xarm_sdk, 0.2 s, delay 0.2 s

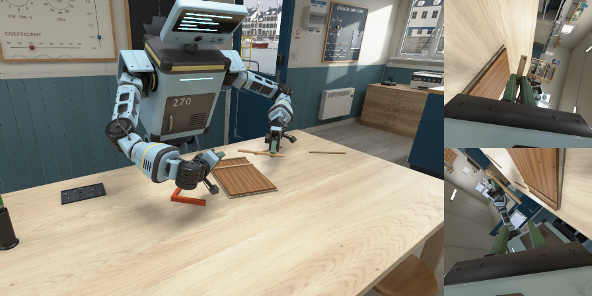R 501 -106 908, -49 86 -12, -44 -37 -82, 40. L 501 181 871, 61 -71 -34, 22 -25 94, 11. Base. Camera 1265 -634 1321, -76 54 -37, 57 82 3
right.set_servo_cartesian([501.4, -105.9, 908.4, -98.6, 33.9, 24.8])
right.set_gripper_position(309)
left.set_servo_cartesian([501.1, 181.1, 871.2, 109.8, 0.2, 40.7])
left.set_gripper_position(81)
base.move(0.0, 0.0, 0.0)

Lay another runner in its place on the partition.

right.set_servo_cartesian([508.7, -93.5, 899.4, -93.8, 17.1, 28.7])
left.set_servo_cartesian([508.8, 84.3, 882.9, 96.3, 0.3, 33.6])
left.set_gripper_position(0)
base.move(-0.2, 0.0, 0.0)
